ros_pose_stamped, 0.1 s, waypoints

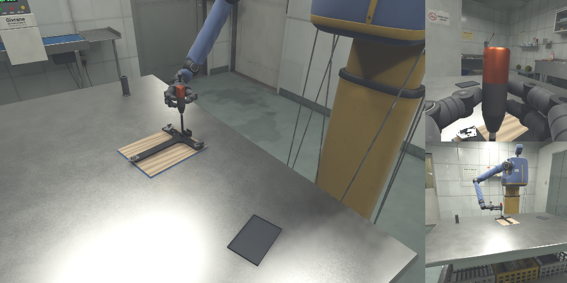R 552 -452 170, 47 88 5, 88 -47 0, 29, tips 0 -29 176, 15 23 178, -15 23 178. Base. Camera 1064 523 669, -48 -69 -54, -82 57 0
pose: {position: {x: 0.5522, y: -0.4519, z: 0.1700}, orientation: {x: -0.592, y: -0.354, z: -0.620, w: 0.373}}
gripper: {position: 0.0291}
thumb: {thumb_x: 0.0000, thumb_y: -0.0285, thumb_z: 0.1756}
index: {index_x: 0.0152, index_y: 0.0229, index_z: 0.1776}
middle: {middle_x: -0.0152, middle_y: 0.0231, middle_z: 0.1776}
base: {forward: 0.0000, left: 0.0000, turn_left: 0.000}

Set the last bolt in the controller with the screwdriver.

pose: {position: {x: 0.5528, y: -0.4512, z: 0.1744}, orientation: {x: -0.592, y: -0.360, z: -0.617, w: 0.373}}
gripper: {position: 0.0148}
thumb: {thumb_x: 0.0000, thumb_y: -0.0103, thumb_z: 0.1693}
index: {index_x: 0.0152, index_y: 0.0081, index_z: 0.1726}
middle: {middle_x: -0.0152, middle_y: 0.0074, middle_z: 0.1718}
base: {forward: -0.0001, left: 0.0000, turn_left: -0.001}
